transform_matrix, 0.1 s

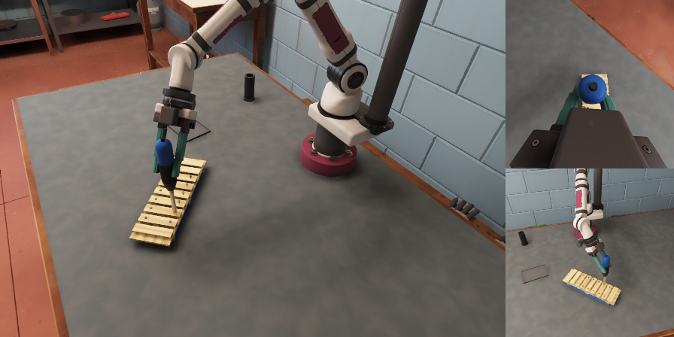R 510 5 178, 43 38 -82, 66 -75 0, 34. Camera 667 580 685, -42 -63 -66, -85 53 4
matrix: 0.618 0.658 0.430 0.510 0.537 -0.753 0.380 0.005 0.574 -0.004 -0.819 0.178; gripper: 0.034

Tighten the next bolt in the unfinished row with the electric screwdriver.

matrix: 0.590 0.695 0.411 0.510 0.567 -0.719 0.402 0.005 0.574 -0.004 -0.818 0.178; gripper: 0.000
